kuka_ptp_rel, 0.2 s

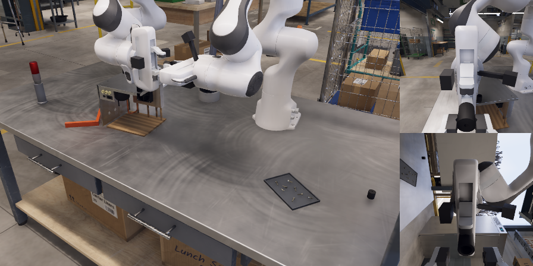R joints 56 17 -18 120 124 67 -51, 498 161 1090, 2 100 0, 0 0 100, 36. L joints 1 1 -7 141 85 94 38, 499 200 1090, 0 -100 -1, -100 0 0, 19. Camera 1266 853 1408, -71 -51 -48, -58 81 0

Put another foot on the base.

R: PTP_REL {A1 0.16, A2 0.71, A3 0.32, A4 -1.05, A5 0.38, A6 -0.45, A7 0.19}
L: GRIP(0.0)
